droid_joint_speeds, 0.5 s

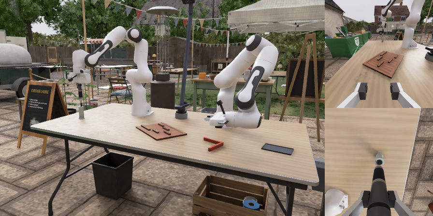R joints -10 -10 -37 140 -6 48 -42, 378 -706 256, 3 0 -100, -1 -100 0, 29. L joints -81 40 51 138 44 73 30, 449 351 147, 1 -100 -5, -100 -1 0, 40. Camera 1811 738 511, -87 -44 -21, -45 89 0

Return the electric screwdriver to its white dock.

[0.01, 0.06, -0.01, 0.03, 0.04, -0.08, -0.03, 1.00, 0.00, 0.00, 0.00, 0.00, 0.00, 0.00, 0.00, 0.50]
